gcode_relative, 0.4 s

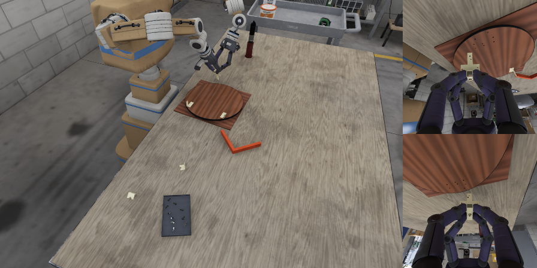R 412 -13 117, 21 46 -86, -91 42 0, 7, tips 0 -12 145, 0 11 146. L 424 14 122, -22 -48 -85, 90 -43 1, 7, tips 0 12 146, 0 -11 146. Base. Camera 765 -1105 824, -25 65 -71, 93 37 1

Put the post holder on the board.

T1 G91 G1 X0.0 Y0.0 Z0.0 A0.0 B0.0 C0.0 S16.3
T1 M100 (thumb) 0.0 -13.8 3.0
T1 M100 (index) 0.0 18.7 5.5
T2 G91 G1 X0.0 Y0.0 Z0.0 A0.0 B0.0 C0.0 S0.0
